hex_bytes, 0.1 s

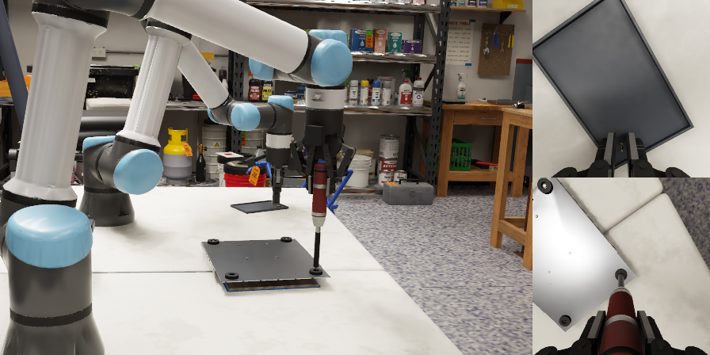R 119 269 1320, 0 100 1, 90 0 -44, 32. L 47 447 1979, -1 100 0, -3 0 100, 11. Camera 485, 1 19 98, 100 -4 0

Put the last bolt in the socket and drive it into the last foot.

804801809800800800BE27FE803816800800800DFD
